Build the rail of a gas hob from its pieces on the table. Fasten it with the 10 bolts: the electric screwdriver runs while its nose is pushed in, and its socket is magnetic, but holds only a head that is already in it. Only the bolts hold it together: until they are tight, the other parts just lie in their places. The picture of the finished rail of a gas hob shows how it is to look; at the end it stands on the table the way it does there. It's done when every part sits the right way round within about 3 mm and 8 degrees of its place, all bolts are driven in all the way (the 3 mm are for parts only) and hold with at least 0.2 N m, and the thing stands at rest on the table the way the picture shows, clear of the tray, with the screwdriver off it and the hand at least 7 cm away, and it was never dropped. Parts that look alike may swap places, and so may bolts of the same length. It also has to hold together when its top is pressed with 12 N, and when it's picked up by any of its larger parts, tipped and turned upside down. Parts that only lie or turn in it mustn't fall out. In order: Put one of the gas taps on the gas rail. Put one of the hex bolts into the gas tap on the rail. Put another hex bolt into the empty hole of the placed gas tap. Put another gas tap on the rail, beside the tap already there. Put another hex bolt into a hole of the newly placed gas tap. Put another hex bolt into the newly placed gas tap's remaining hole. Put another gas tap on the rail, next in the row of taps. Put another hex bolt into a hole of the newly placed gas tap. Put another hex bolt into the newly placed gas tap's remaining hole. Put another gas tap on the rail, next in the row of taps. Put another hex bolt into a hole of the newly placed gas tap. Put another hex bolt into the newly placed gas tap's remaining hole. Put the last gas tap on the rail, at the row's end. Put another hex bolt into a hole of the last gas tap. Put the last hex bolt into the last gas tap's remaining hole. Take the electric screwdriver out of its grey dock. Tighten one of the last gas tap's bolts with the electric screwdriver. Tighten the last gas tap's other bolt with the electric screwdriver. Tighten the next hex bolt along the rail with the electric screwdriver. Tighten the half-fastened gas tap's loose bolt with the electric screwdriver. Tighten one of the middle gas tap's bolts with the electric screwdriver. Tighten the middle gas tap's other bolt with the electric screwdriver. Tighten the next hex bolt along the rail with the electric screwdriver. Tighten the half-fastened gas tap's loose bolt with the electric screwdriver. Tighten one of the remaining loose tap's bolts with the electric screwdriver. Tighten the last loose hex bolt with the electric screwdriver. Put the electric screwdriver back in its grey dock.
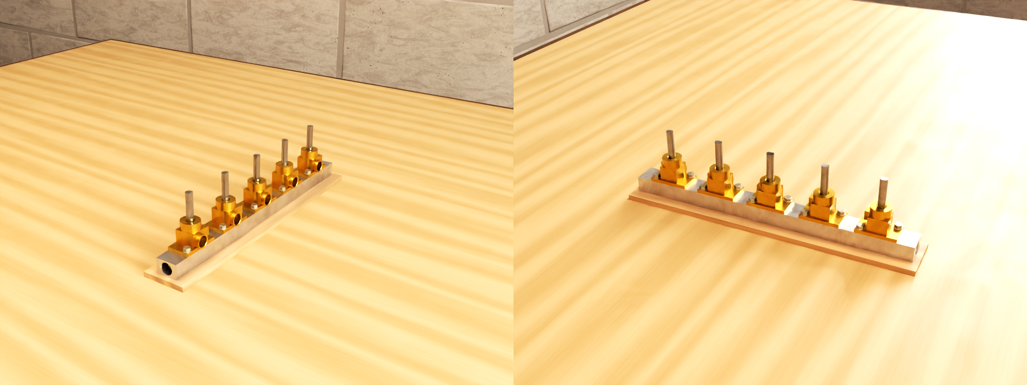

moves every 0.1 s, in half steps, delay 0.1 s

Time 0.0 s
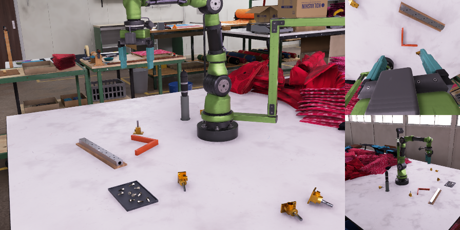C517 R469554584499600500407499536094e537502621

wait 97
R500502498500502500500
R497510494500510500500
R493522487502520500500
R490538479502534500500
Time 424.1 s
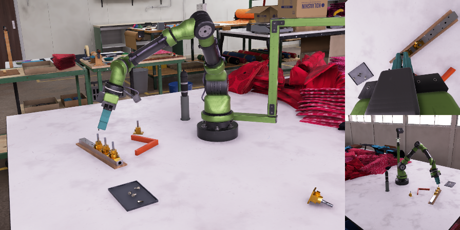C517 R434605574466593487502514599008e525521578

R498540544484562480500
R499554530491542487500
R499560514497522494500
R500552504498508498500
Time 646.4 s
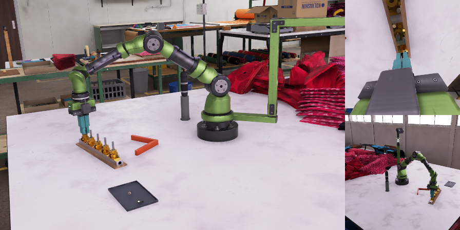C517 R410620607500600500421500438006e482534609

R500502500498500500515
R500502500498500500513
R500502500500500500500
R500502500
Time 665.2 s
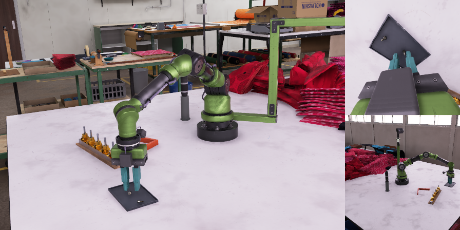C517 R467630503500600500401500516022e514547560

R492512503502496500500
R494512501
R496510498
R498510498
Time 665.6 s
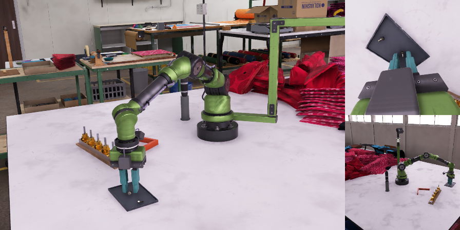C517 R466632504500600500401500514022e513549560

R500508500
R500504500
hold
hold
R500500500500500500478
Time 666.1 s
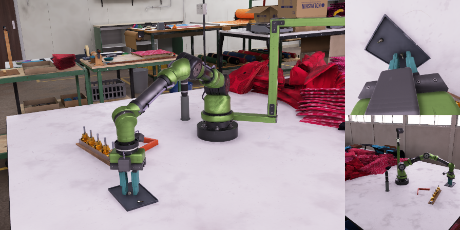C517 R466633503500600500401500514022e513550560

hold
hold
hold
hold
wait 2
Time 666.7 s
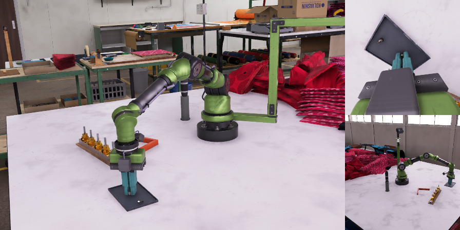C517 R466633503500600500401500514008e513550560

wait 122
R500498500
R500488500
R500476504500498500500e510486503
R506468519500492500500
R516468540500486500500
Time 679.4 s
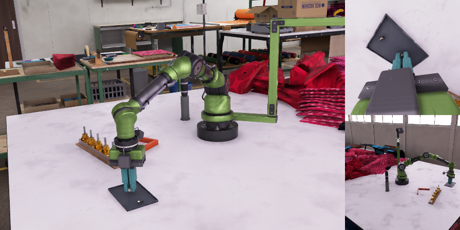C517 R466629505500600500401500512008e515546561

R528478565500478500500
R535488580500472500500
R538496588502468500500
R540500588502468498500
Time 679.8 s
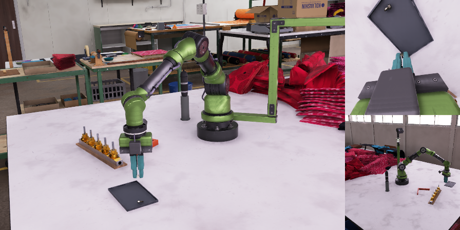C517 R473626521499600500400499492008e520530570

R544504589502468498500
R544508589500468500500
R542510582500470500500
R535512572502474500500
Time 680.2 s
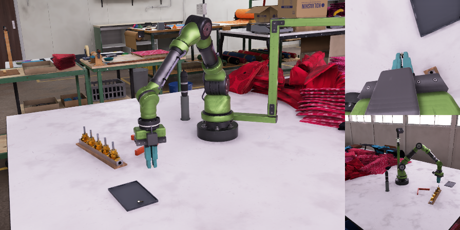C517 R482627539500600499405499469008e524518581

R527514553502480498500
R519516536502488498500
R508518521500494500500
R503522508
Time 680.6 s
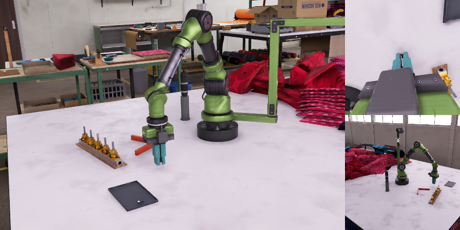C517 R486630548500600500409500459008e524516585

R500522502500498500500
R500518500
hold
hold
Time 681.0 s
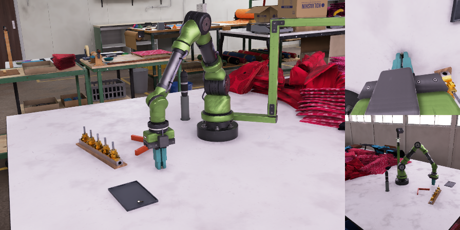C517 R487634548500600500409500458008e523517583

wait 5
R498502500500500500516
hold
hold
hold
hold
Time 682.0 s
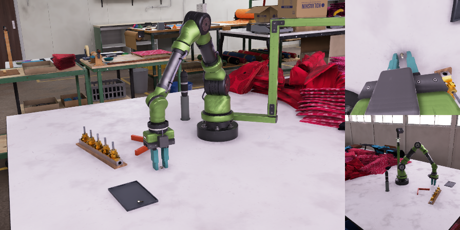C517 R486634548500600500409500458024e522517583

R500500500506500503500
R500498500512500505500e520506480
R502496500519500508500
R502494502527500513500
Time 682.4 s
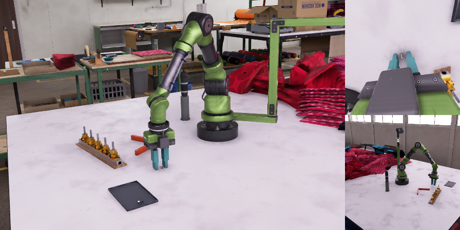C517 R486633548497600508409500458024e526519580

R500492502537500516500
R500492502544500518500
R500492502546500523500
R500494500548498523500
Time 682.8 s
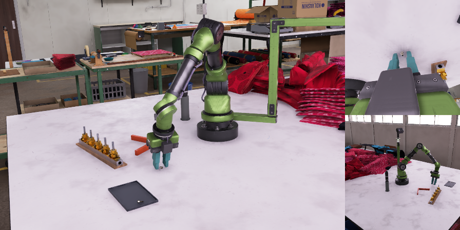C517 R486632548484591537409500459024e535526569

R502496498548500523500
R502496498548500523500
R502494500548500521500
R504494500546500521500
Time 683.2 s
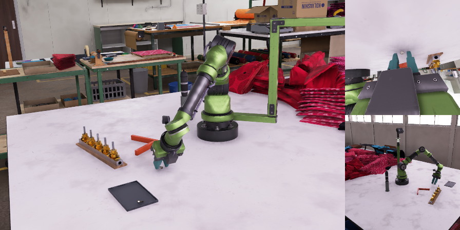C517 R487630548470569566409500459024e542541557

R506496499542500518500
R504498498535500515500
R502498498525500510500
R502498500517500508500
